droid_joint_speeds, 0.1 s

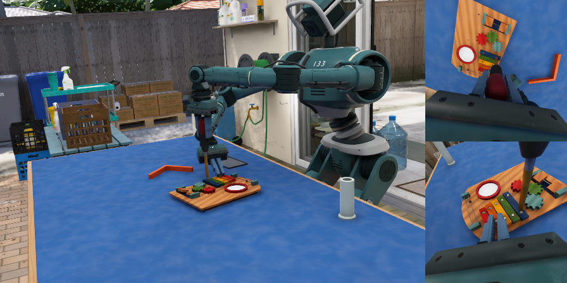R joints 68 38 -95 85 -50 35 -73, 499 -31 42, 7 82 -57, 100 -9 0, 7. L joints 95 0 -89 54 -87 94 73, 554 -18 200, 1 0 -100, 34 -94 0, 34. Torso joints 344. Base. Camera 1083 1354 520, -37 -90 -23, -92 39 -7

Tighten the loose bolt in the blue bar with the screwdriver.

[-0.01, 0.01, 0.01, 0.00, 0.00, 0.00, -0.01, 0.92, 0.01, 0.45, 0.01, 0.54, 0.02, 0.02, 0.10, 1.00, 0.000, 0.000, 0.000, 0.00]
